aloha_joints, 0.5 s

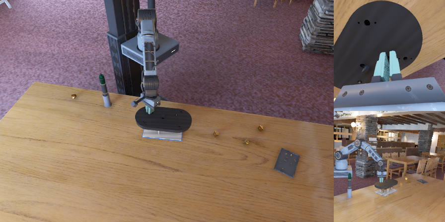R joints 44 51 77 -5 49 49, 456 -397 132, -1 -7 -100, -100 1 1, 6. Torso joints 530. Base. Camera 1105 -1019 1088, -44 52 -73, 75 66 1
[0.765, 0.896, 1.348, -0.079, 0.854, 0.863, 0.07, 0.530, 0.000, 0.000, 0.000]

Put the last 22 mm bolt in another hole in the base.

[0.825, 1.001, 1.144, 0.112, 1.110, 0.695, 0.07, 0.530, 0.000, 0.000, -0.001]
